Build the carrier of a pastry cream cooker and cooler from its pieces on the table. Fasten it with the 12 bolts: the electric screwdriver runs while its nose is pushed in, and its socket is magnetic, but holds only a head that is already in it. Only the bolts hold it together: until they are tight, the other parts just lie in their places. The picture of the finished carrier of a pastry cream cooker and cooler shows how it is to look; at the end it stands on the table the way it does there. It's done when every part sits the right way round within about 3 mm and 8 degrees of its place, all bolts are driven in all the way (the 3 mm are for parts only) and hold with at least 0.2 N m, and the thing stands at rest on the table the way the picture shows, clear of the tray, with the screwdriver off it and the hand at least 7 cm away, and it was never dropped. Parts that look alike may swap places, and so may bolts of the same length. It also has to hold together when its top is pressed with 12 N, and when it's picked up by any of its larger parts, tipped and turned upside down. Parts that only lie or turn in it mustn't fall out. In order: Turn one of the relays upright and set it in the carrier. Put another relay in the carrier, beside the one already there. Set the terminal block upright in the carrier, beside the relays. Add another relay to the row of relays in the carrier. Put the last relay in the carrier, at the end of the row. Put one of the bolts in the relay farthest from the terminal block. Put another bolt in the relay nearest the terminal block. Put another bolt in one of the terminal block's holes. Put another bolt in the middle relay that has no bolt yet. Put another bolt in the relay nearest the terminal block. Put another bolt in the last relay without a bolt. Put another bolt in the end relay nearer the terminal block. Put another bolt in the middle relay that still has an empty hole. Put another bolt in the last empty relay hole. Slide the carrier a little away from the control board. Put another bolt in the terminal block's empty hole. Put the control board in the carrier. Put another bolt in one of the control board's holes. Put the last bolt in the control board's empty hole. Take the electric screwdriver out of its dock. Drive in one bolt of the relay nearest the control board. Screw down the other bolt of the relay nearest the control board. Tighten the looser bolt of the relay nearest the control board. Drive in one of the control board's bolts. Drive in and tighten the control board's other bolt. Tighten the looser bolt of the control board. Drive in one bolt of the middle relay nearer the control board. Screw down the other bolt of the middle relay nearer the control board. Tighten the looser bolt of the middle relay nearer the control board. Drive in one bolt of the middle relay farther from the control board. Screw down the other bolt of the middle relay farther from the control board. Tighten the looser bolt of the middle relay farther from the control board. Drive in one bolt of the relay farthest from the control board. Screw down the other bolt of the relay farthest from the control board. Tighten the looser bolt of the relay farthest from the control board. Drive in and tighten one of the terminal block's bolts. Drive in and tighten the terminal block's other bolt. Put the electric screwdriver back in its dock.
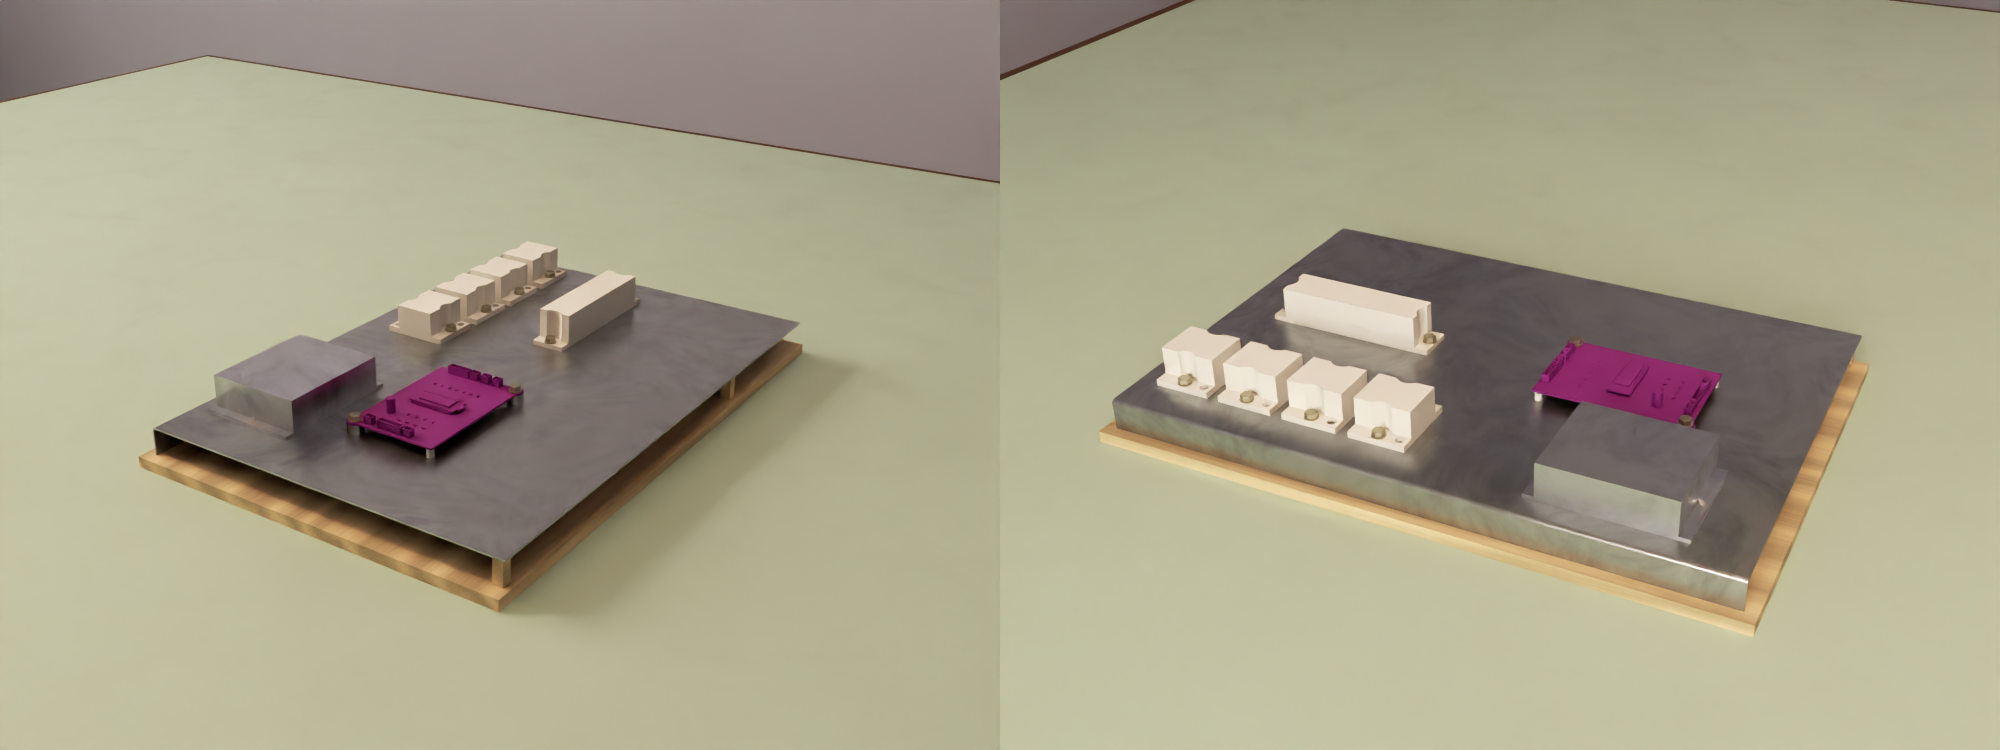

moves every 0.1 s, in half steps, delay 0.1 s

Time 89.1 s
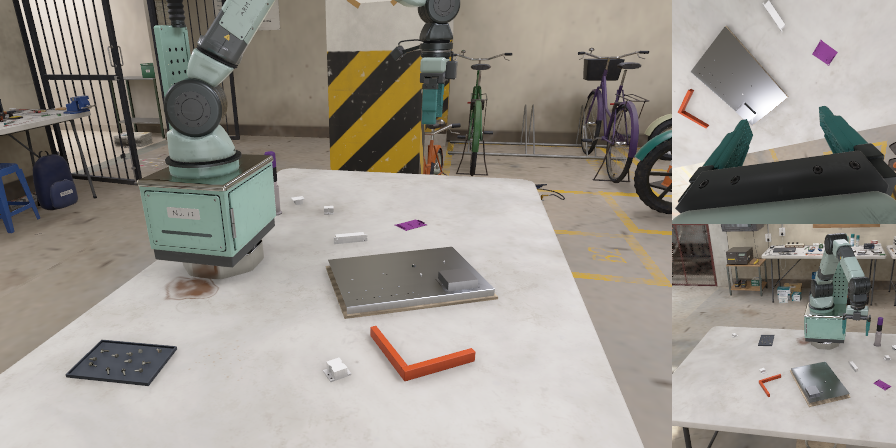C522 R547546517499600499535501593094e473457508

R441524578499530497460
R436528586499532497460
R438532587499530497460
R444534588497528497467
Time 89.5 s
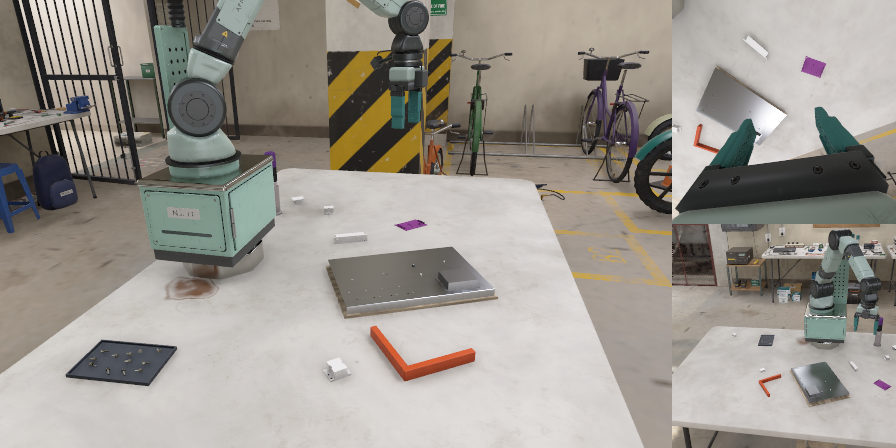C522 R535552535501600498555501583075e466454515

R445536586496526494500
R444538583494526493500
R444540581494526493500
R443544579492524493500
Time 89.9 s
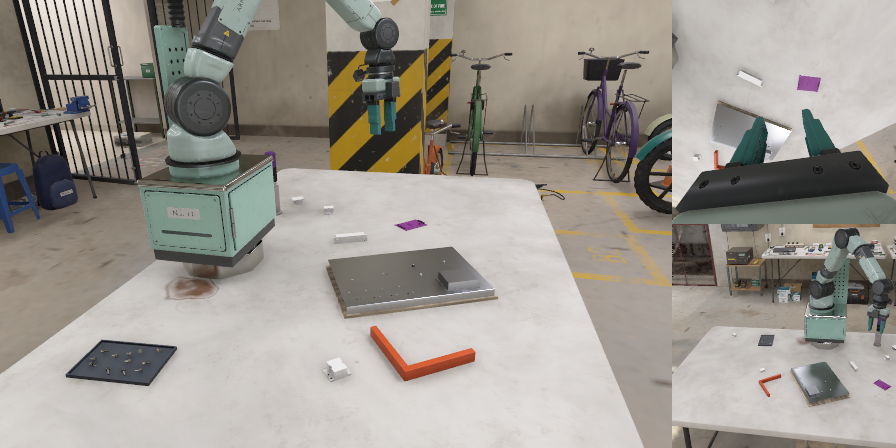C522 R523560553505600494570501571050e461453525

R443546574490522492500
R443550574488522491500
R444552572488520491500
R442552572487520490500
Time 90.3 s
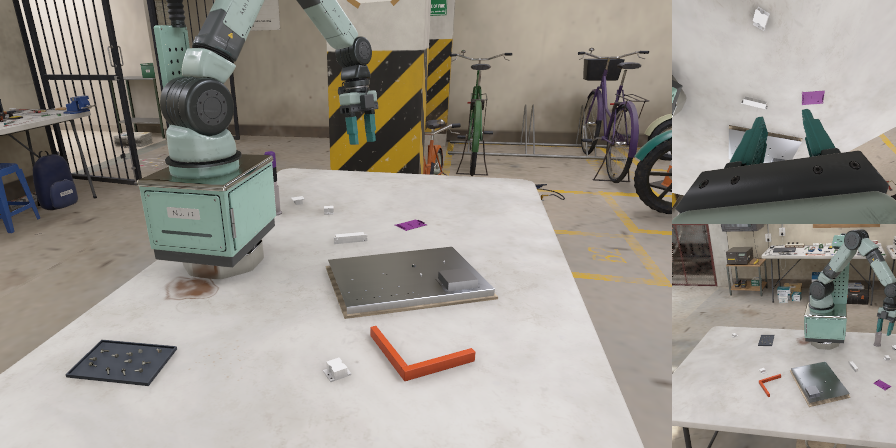C522 R510570569510598485581501558050e457457539

R443548568485518490500
R441550569485516490500
R437554568482516491500
R439556562482514491500
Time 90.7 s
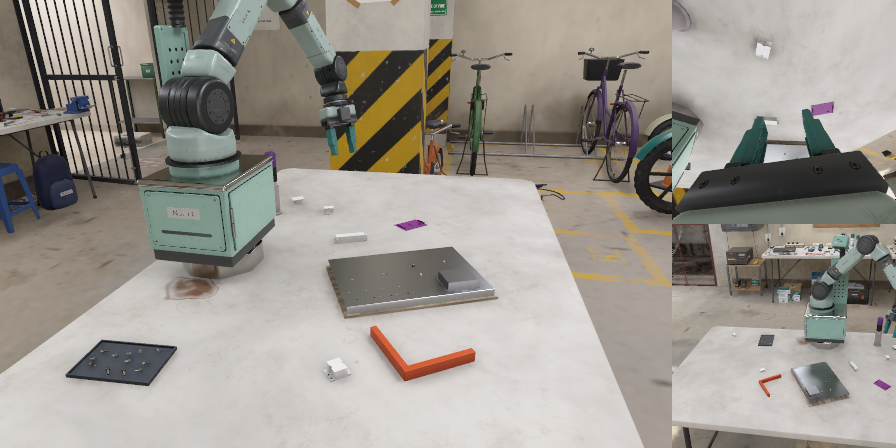C522 R498581584514595473588500547050e451465557

R437558561480512490500
R437558557478510489500
R435562556478510491500
R434564553478508491500
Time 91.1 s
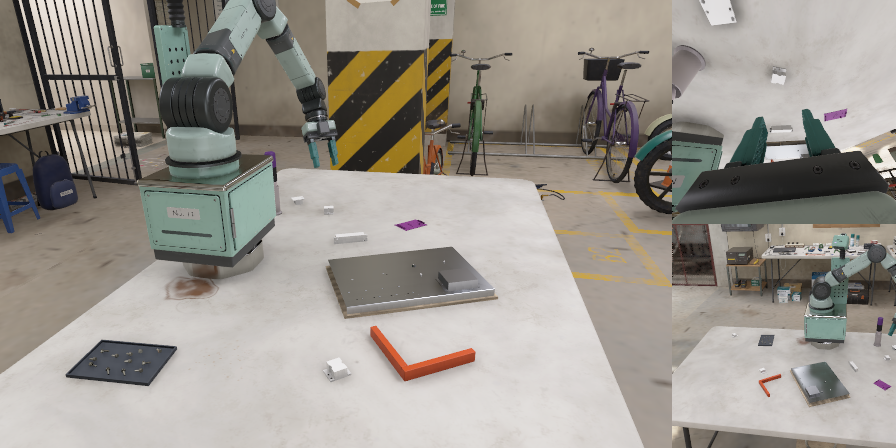C522 R484594597518588456592500539050e442480575

R433562549478506491500
R434558547478504491500
R440554543478504491500
R449548536481504493500
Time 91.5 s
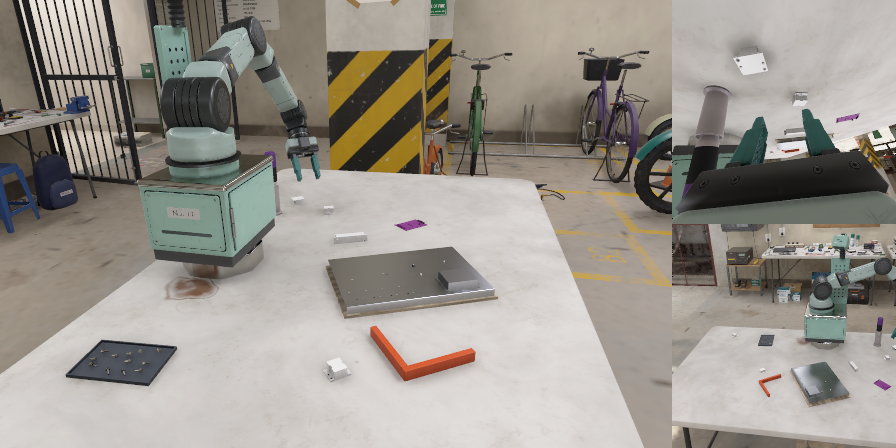C522 R470606608522578441594500535050e433501588

R459546529485504494500
R475540520491502496500
R487536512494502500500
R493528506
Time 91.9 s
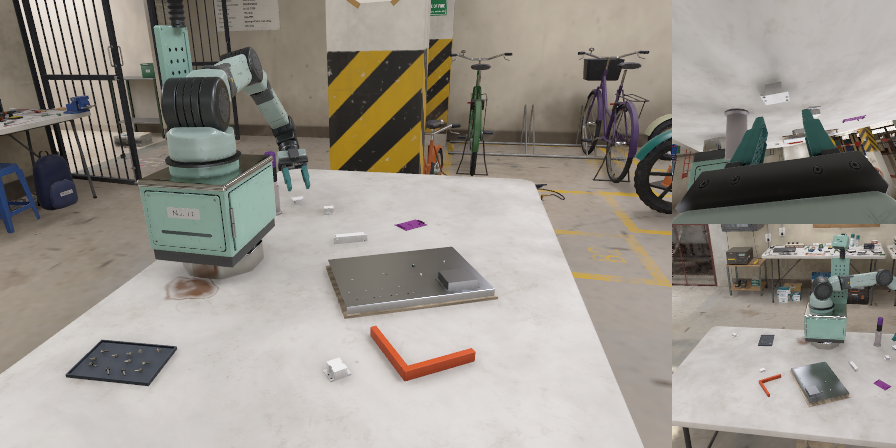C522 R463615613523571433595499533050e429520593

R499520502
hold
hold
hold
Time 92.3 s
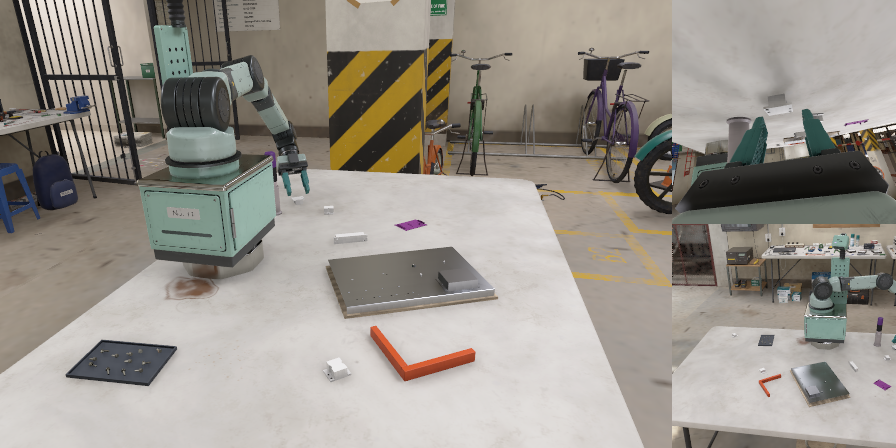C522 R462619614523570433595500532050e429525593

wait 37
R498502499
R497506497
R495512496
R495520496
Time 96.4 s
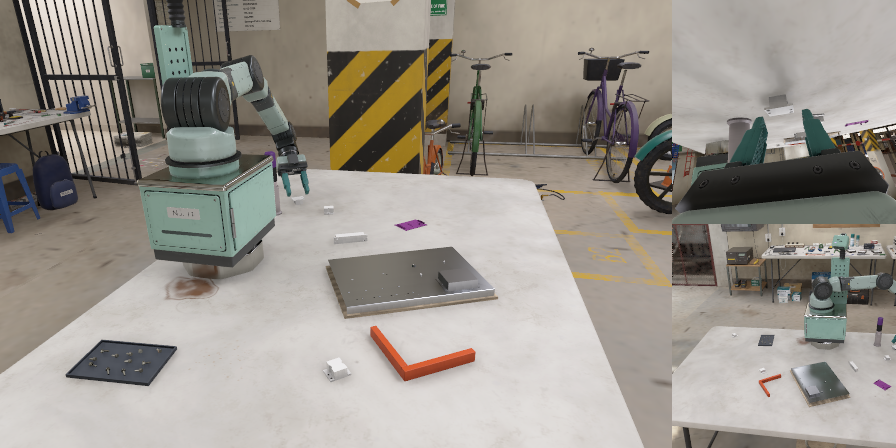C522 R462620613523570433595500532050e429525593

R497526497
R499522497
R500512500501500498496
hold
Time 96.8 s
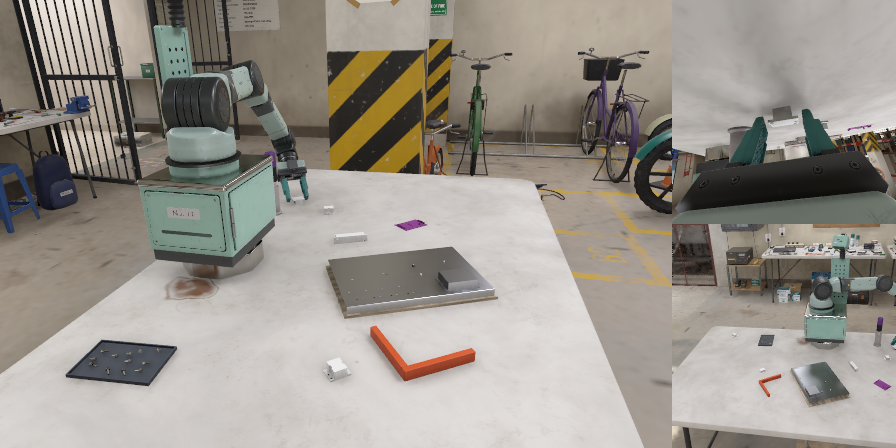C522 R461624613523570433595500532050e429529594

R500502500
R500500500500500500496
hold
R500500500500500500496
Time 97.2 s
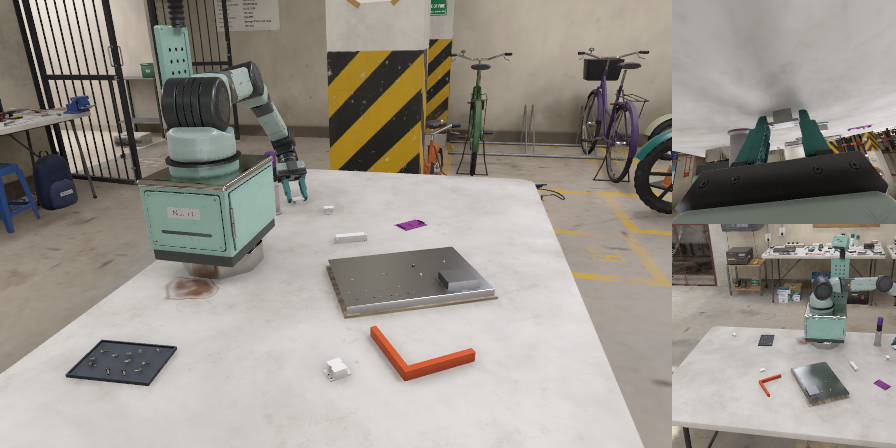C522 R461625613523570433595499532042e429529594

hold
R500500500500500500496
hold
R500500500500500500496
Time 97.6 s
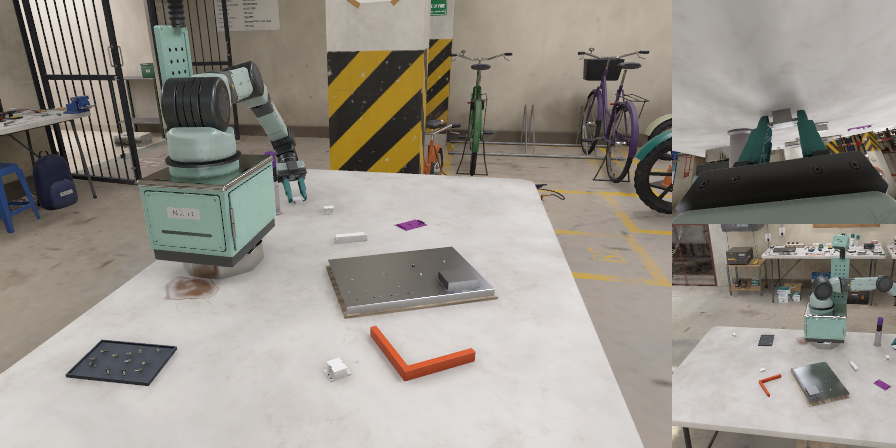C522 R461625613523570433595499532037e429529594

hold
hold
hold
hold
hold
Re491504501
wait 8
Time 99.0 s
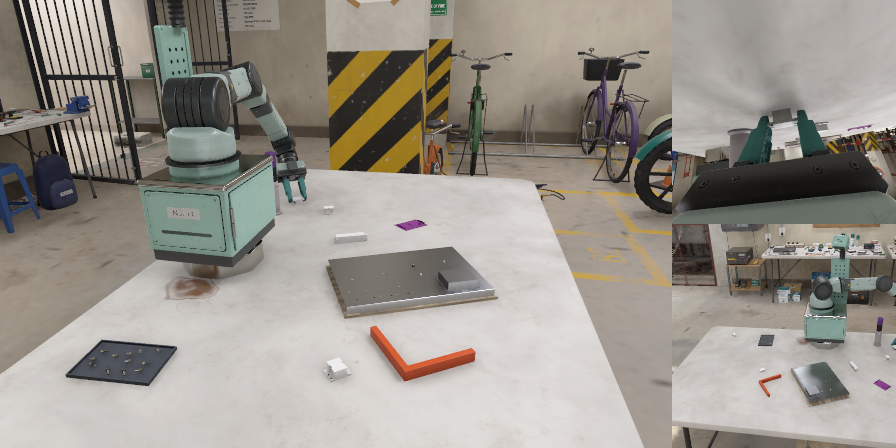C522 R461625613523570433595499532037e427530594

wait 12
R500496500
R500488500
R503476499
R507462494502498501500
R517452490507494503500
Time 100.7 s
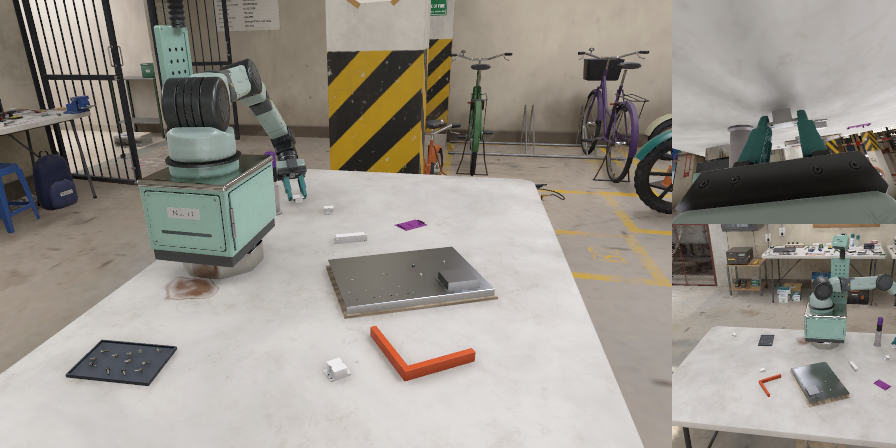C522 R462621612523571433595499532037e427524594

R528446483515490506500
R543438472520486508500
R552434460523482511500
R557436458527480513500
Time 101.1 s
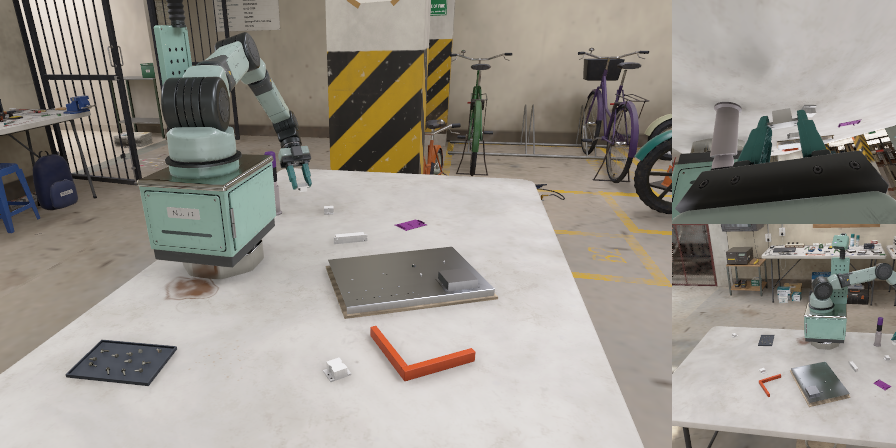C522 R467611609525578442592500539037e428507590

R561436460529480514500
R561440460526480515500
R557448460526478517500
R555458459525478518500
